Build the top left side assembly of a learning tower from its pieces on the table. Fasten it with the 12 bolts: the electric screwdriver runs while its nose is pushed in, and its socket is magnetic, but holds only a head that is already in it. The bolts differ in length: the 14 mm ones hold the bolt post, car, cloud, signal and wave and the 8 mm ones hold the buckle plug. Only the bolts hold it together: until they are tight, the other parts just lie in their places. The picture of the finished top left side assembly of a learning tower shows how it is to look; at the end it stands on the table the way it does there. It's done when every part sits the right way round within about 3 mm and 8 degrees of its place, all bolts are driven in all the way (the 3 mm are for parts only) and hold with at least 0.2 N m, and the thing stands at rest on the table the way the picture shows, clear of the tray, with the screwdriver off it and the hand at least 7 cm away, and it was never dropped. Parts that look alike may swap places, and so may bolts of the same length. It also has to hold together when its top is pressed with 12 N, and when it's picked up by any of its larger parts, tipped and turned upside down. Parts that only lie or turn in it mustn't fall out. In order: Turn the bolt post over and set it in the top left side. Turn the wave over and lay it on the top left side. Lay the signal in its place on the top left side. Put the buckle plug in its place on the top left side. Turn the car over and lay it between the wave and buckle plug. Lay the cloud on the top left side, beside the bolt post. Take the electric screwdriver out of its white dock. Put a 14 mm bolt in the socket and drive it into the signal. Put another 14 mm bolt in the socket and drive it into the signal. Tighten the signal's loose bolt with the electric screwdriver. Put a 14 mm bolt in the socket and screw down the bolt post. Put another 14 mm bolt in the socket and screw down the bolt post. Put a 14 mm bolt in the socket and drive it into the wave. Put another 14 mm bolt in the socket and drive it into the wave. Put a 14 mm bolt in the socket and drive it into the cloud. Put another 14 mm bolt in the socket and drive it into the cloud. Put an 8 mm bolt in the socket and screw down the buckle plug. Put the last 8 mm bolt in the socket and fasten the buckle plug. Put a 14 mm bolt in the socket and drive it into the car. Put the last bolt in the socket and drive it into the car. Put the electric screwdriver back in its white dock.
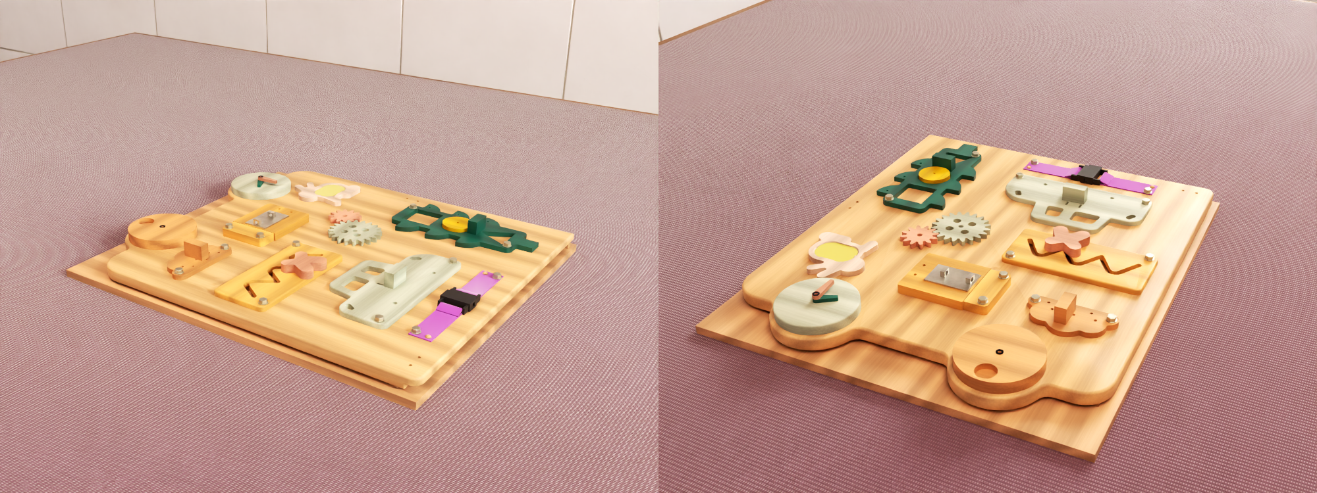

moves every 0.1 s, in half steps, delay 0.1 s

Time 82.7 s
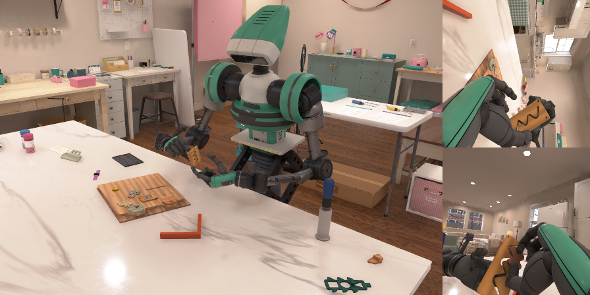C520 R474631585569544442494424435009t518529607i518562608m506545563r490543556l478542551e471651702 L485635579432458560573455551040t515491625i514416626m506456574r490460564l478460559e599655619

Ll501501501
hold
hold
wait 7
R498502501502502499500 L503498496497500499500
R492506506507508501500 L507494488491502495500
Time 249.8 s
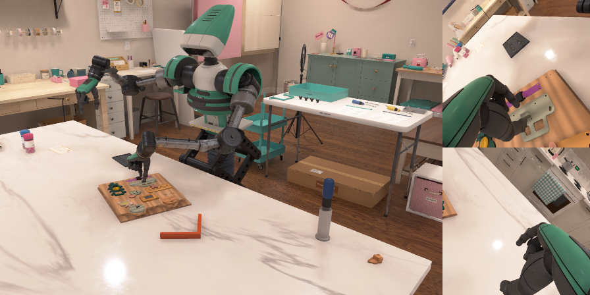C520 R352611677500600500449500414046t515505624i515588625m506543574r490540566l479539560e377602772 L420666622497600506557507418011t515472624i515435625m506456574r490460566l478461559e507630631

L500470500
L500484500
hold
hold
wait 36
B500503500
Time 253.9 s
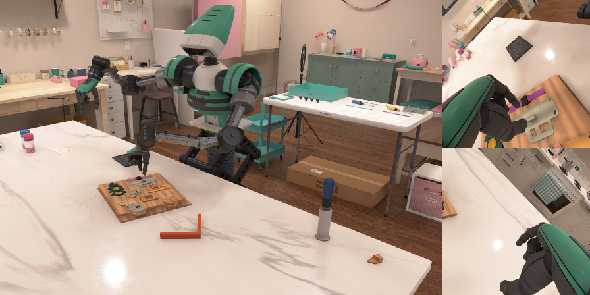C520 R352611677500600500449500414046t515505624i515588625m506543574r490540566l479539560e377602772 L420661622497600506557507418011t515472624i515435625m506456574r490460566l478461559e507629629

B500511500
B500522500
L506500495 B500533500
B500543500
B500551500
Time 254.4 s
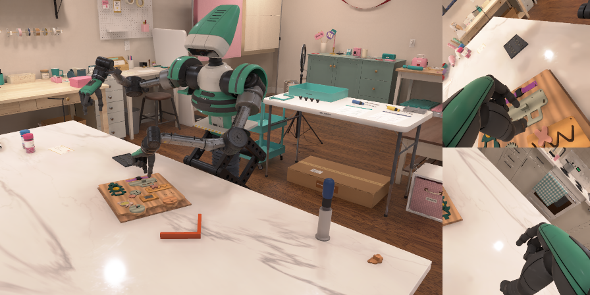C520 R360612670500600499449500414046t515505624i515588625m506543574r490540566l479539560e383602766 L428661614497600506557507418011t515472624i515435625m506456574r490460566l478461559e513629624

B500556500
B500560500
B500561500
B500559500
B500555500
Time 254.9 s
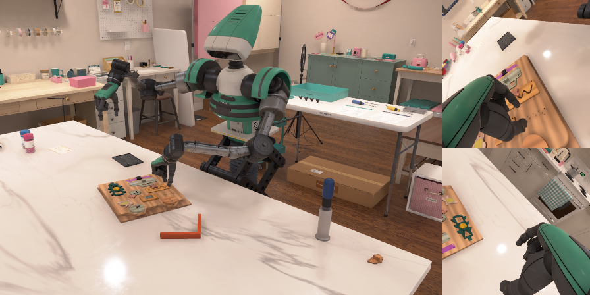C520 R384611648500600500449500414046t515505624i515588625m506543574r490540566l479539560e406602746 L452661593497600506557507418011t515472624i515435625m506456574r490460566l478461559e536629603

B500550500
B499542500
B499531500
B500520500
hold
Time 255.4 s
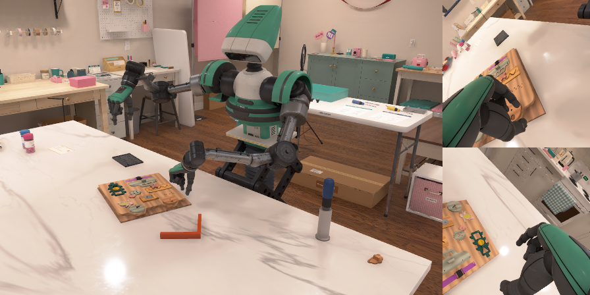C520 R401611633500600500449500414046t515505624i515588625m506543574r490540566l479539560e424602730 L469661578496600507557508418011t515472624i515435625m506456574r490460566l478461559e555629587

hold
hold
hold
hold
hold
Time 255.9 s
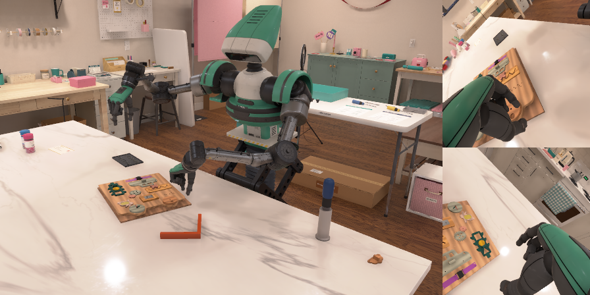C520 R401611633500600499449500414046t515505624i515588625m506543574r490540566l479539560e426602728 L469661578497600506557507418011t515472624i515435625m506456574r490460566l478461559e556629586

hold
hold
hold
hold
hold
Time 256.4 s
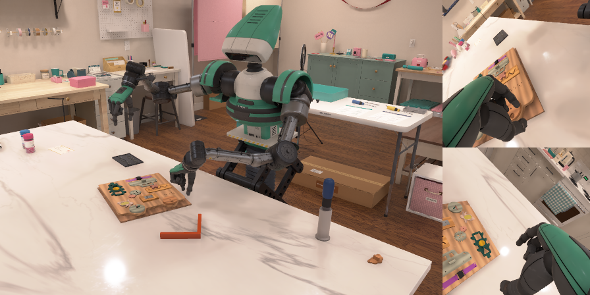C520 R401611633500600500449500414046t515505624i515588625m506543574r490540566l479539560e426602728 L469661578497600506557507418011t515472624i515435625m506456574r490460566l478461559e556629586

hold
hold
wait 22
L505496493500496500500
L513490480502492499500
L525478461504484500500
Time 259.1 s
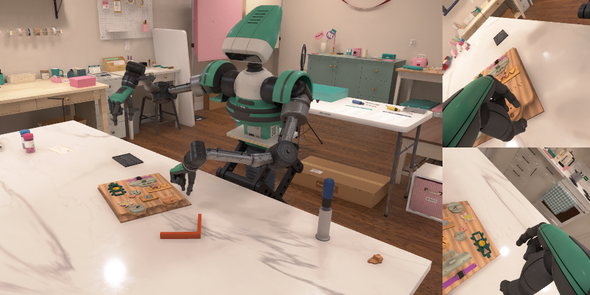C520 R401611633500600500449500414046t515505624i515588625m506543574r490540566l479539560e426602728 L470661577497600506558507419011t515472624i515435625m506456574r490460566l478461559e557629585

L538470441506476499500
L550464430508472498500
L557462427508470498500
L562462427506468499500
L566464430505468497500
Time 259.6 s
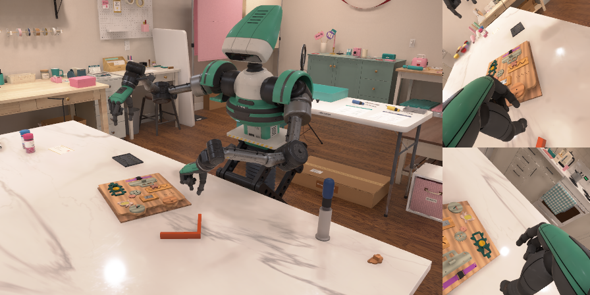C520 R401611633500600500449500414046t515505624i515588625m506543574r490540566l479539560e426602728 L481653562496599511574511434011t515472624i515435625m506456574r490460566l478461559e566627581

L568470430507470496500
L570472434505470497500
L573474435504470496500
L576476438504472496500
L581480442503472496500
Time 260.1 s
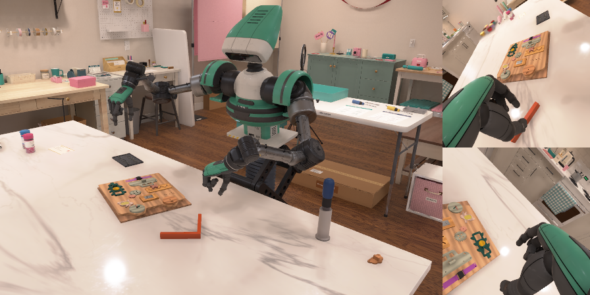C520 R401611633500600500449500414046t515505624i515588625m506543574r490540566l479539560e426602728 L500645544494599515590512458011t515472624i515435625m506456574r490460566l478461559e580624578

L585486447503472496500
L588488448502472495500
L589490449502472495500
L590494451502474495500
L590498453500474496500
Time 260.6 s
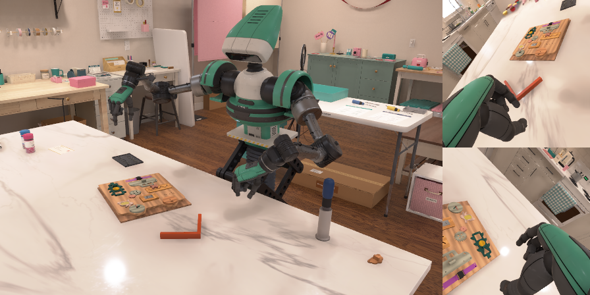C520 R401611633500600499449500414046t515505624i515588625m506543574r490540566l479539560e426602728 L523641529493598516598509484011t515472624i515435625m506456574r490460566l478461559e595621579

L591502455500474496500
L592504456500474496500
L592506461499474494500
L594510465497476495500
L595514466497476495500
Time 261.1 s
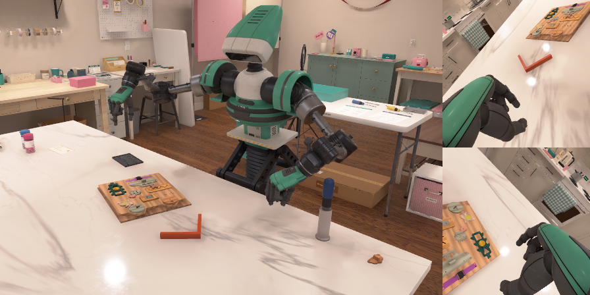C520 R401611633500600499449500414046t515505624i515588625m506543574r490540566l479539560e426602728 L548641518493599515599506509011t515472624i515435625m506456574r490460566l478461559e609617582

L594518469497476495500
L592520470497476495500
L595524471497476495500
L595526475497476495500
L594528478495478494500
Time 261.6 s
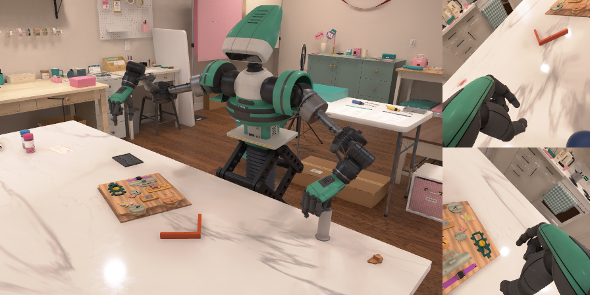C520 R401611633500600499449500414046t515505624i515588625m506543574r490540566l479539560e426602728 L576647508494599510594502533011t515472624i515435625m506456574r490460566l478461559e620615589

L595530480495478494500e525498519
L595534480495478494500
L593534481495478494500
L590534482493478495500
L587536486493480495500
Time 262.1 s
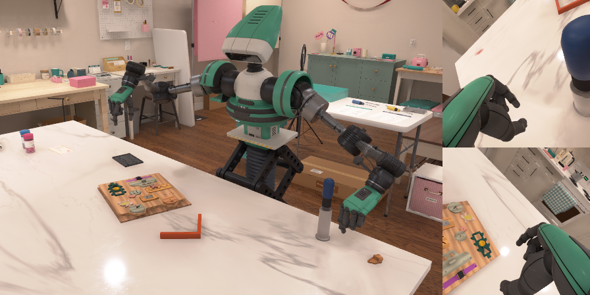C520 R401611633500600499449500414046t515505624i515588625m506543574r490540566l479539560e425602728 L600655504497600506586500551011t515472624i515435625m506456574r490460566l478461559e624615593

L581538489495480494500
L565532492496484496500
L544520494496490497500
L523510497496494497500
L508502498
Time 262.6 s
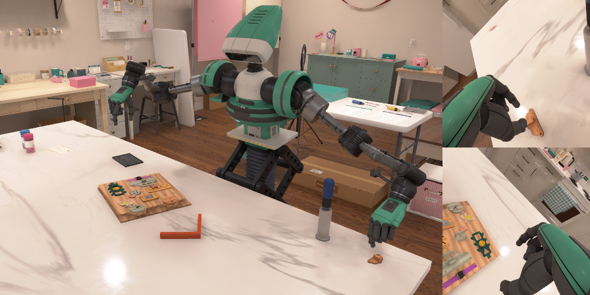C520 R401611633500600500449500414046t515505624i515588625m506543574r490540566l479539560e426602728 L619664501499600501577500564011t515472624i515435625m506456574r490460566l478461559e625616595

hold
hold
hold
hold
L500500500
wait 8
L500504500
L501510502
